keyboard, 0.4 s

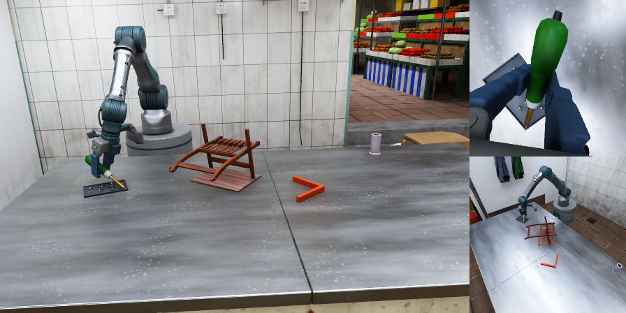R -501 491 1312, -32 94 13, 49 5 87, 25. Base. Camera 534, -1 32 95, 100 3 0

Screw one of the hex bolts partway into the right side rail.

> f1 s2 k5 q3 j3 x25
